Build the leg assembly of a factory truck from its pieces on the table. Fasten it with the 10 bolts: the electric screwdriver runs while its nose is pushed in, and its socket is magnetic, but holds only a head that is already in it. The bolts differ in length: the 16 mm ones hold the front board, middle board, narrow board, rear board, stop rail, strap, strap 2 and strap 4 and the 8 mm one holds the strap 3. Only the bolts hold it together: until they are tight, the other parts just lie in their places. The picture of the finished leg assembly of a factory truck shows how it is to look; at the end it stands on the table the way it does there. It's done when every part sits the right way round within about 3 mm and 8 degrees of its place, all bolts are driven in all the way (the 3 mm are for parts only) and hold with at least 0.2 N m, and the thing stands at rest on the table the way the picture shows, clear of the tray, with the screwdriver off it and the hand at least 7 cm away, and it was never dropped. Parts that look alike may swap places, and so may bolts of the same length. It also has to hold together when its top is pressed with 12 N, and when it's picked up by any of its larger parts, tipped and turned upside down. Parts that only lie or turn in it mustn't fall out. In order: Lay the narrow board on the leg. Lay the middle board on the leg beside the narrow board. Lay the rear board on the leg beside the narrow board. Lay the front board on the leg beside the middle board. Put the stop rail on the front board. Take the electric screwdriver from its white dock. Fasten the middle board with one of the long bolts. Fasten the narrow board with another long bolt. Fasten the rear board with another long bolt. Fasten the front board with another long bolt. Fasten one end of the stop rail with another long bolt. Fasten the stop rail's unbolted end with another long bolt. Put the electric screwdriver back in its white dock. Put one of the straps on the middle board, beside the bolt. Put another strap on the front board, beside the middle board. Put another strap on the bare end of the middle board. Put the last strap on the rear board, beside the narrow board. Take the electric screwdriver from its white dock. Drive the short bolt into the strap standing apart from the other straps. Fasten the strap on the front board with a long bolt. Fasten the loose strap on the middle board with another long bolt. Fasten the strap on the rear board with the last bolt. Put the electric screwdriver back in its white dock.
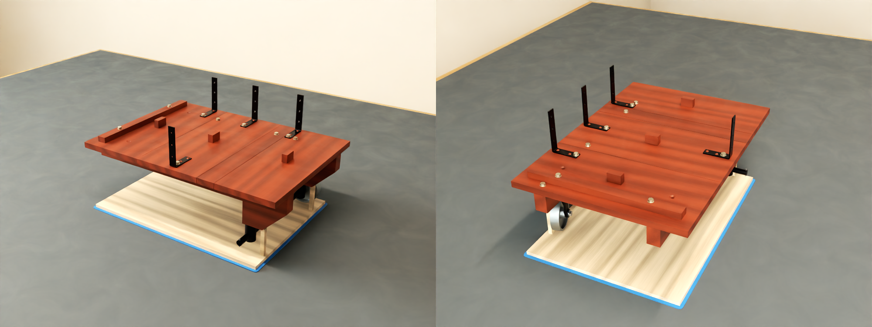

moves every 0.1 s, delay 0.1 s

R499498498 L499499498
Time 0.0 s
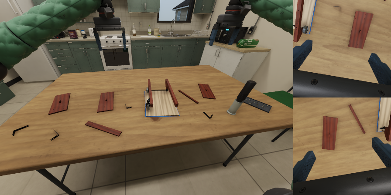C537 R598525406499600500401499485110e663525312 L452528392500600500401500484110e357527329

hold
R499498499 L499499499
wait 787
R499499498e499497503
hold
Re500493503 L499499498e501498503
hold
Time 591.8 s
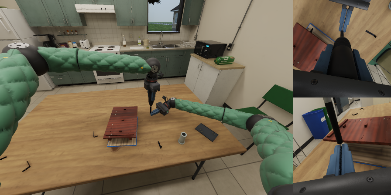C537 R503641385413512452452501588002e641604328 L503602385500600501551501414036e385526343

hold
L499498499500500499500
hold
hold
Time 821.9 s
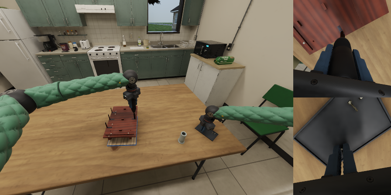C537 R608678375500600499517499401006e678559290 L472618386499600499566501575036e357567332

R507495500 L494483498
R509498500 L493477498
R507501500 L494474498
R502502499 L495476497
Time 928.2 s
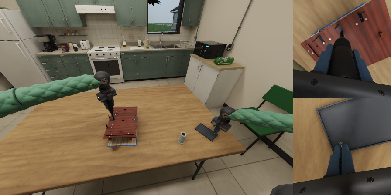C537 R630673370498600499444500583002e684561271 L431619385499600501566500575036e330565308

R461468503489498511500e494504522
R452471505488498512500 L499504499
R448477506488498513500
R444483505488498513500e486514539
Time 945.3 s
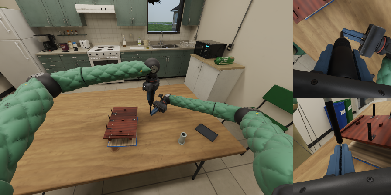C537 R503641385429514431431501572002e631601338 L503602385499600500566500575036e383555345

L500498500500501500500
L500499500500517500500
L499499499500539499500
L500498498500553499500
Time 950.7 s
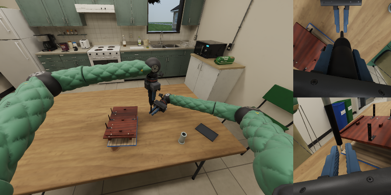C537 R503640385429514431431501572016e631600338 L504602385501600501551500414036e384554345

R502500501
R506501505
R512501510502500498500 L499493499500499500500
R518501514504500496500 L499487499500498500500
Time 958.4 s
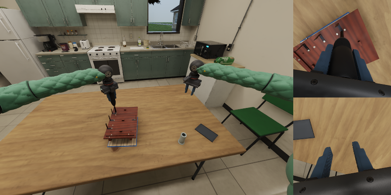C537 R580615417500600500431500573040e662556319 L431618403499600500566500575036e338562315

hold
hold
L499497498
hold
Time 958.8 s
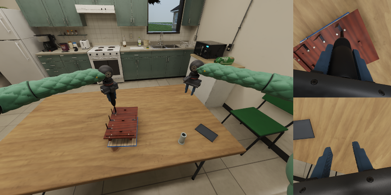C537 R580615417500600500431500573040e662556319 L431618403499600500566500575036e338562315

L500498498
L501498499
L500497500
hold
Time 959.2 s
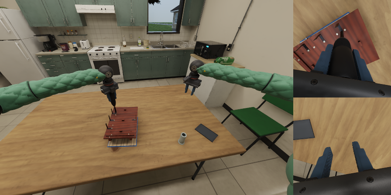C537 R580615417500600500431500573040e662556319 L431618403499600500566501575036e339562316

L499498498
L499498498
hold
hold
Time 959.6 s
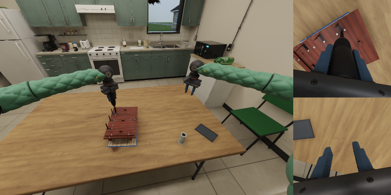C537 R580615417500600500431500573040e662556319 L431618403499600500566500575036e339562315

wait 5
L499498498
hold
L499499499
L499499499
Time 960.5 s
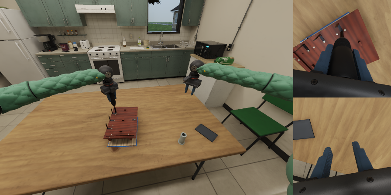C537 R580615417500600500431500573040e662556319 L431618403499600501566500575036e338562315

L499500499
L499501498
L499503498
L499506499
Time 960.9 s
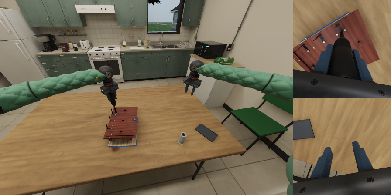C537 R580615417500600500431500573040e661556320 L431619403499600501566500575036e338562315

L499507499
hold
L499504499
L498504499
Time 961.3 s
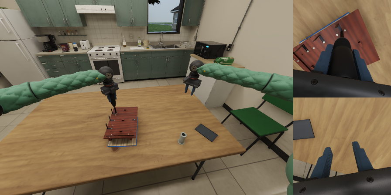C537 R580615417500600500431500573040e661556320 L431619403499600500566500575036e338563316

L498505498
L499505498
L500505498
L500505499
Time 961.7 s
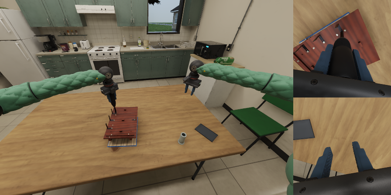C537 R580615417500600500431500573040e661556320 L431620403499600501566500575036e338563316

hold
L498505499
hold
hold
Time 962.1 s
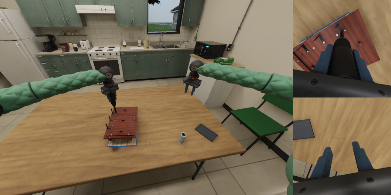C537 R580615418500600500431500573040e661556320 L431620403499600500566500575036e338563316

L499505498
hold
hold
hold
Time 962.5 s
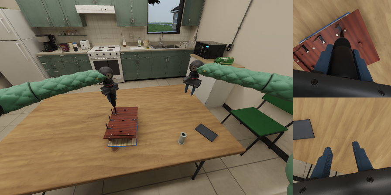C537 R580615418500600500431500573040e661556320 L431620403499600500566500575036e338563316

hold
hold
hold
hold
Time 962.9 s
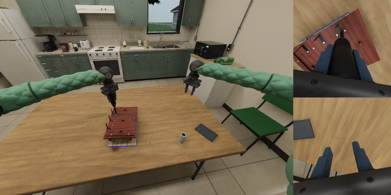C537 R580615417500600500431500573040e661556320 L431620403499600500566500575036e338563316

hold
hold
L499504498
hold
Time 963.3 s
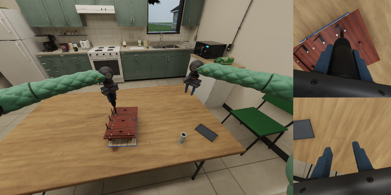C537 R580615417500600500431500573040e661556320 L431620403499600500566500575036e338563316

hold
hold
hold
hold
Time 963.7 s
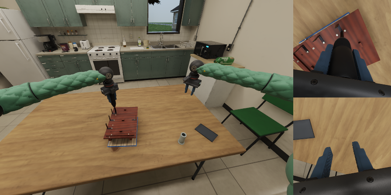C537 R580615417500600500431500573040e661556320 L431620403499600501566500575036e338563316

hold
hold
hold
L499503498
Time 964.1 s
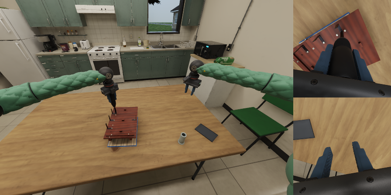C537 R580615417500600500431500573040e661556320 L431620403499600501566500575036e338563316

hold
L499504498
Le505501505
hold
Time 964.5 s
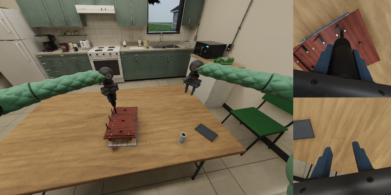C537 R580615417500600500431500573040e661556320 L431620403499600501566500575036e338563316

hold
hold
hold
hold
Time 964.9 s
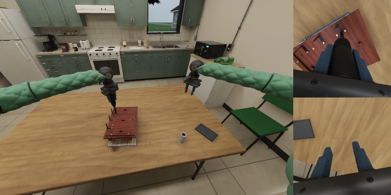C537 R580615417500600500431500573040e661556320 L431620403499600501566500575036e338562316

hold
hold
hold
L499504498
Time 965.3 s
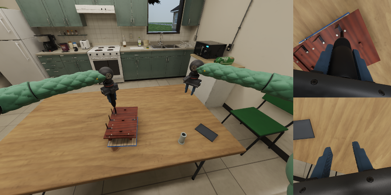C537 R580615417500600500431500573040e661556320 L431620403499600501566500575036e338562316

hold
hold
hold
hold
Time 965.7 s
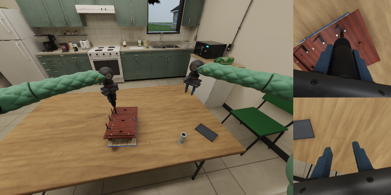C537 R580615417500600500431500573040e661556320 L431620403499600501566500575036e338562316

hold
hold
hold
L499504499
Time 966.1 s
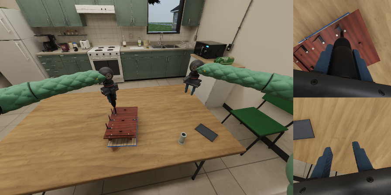C537 R580615417500600500431500573040e661556320 L431620403499600501566500575036e338562315

hold
L499504498
hold
hold
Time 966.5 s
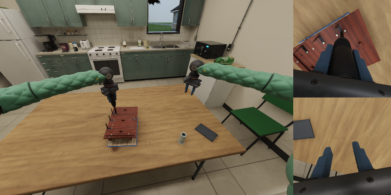C537 R580615417500600500431500573040e661556320 L431620403499600501566500575036e338562316

hold
hold
hold
hold
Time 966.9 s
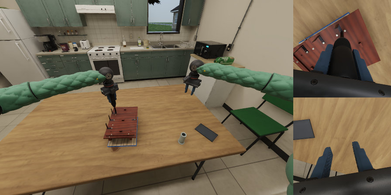C537 R580615417500600500431500573040e661556320 L431620403499600501566500575036e338562316

hold
hold
hold
hold
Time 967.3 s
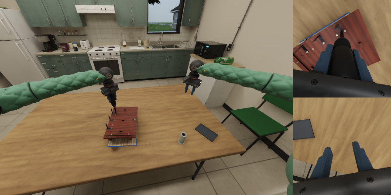C537 R580615417500600500431500573040e661556320 L431620403499600501566500575036e338562316

hold
hold
hold
hold
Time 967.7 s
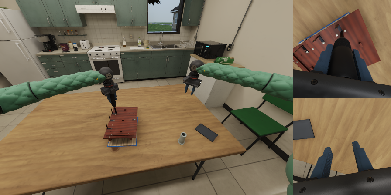C537 R580615417500600500431500573040e661556320 L431620403499600501566500575036e338562316

hold
hold
hold
hold
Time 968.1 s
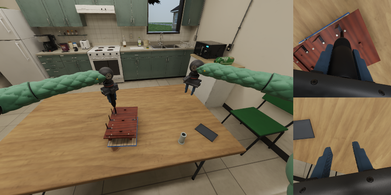C537 R580615417500600500431500573040e661556320 L431620403499600501566500575036e338562316

hold
hold
hold
hold
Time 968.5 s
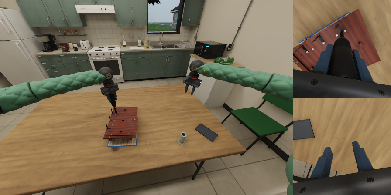C537 R580615417500600500431500573040e661556320 L431620403499600501566500575036e338562316

hold
hold
hold
hold
